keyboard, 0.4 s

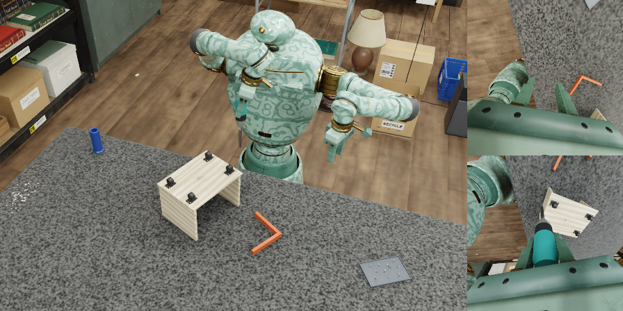R 35 918 1265, -26 97 4, -17 0 -99, 37. L 361 1049 1194, 0 100 1, -66 0 -75, 42. Base. Camera 2087, 1 66 75, 100 -2 0

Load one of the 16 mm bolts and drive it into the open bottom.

R> x37 B 40 45 0.1
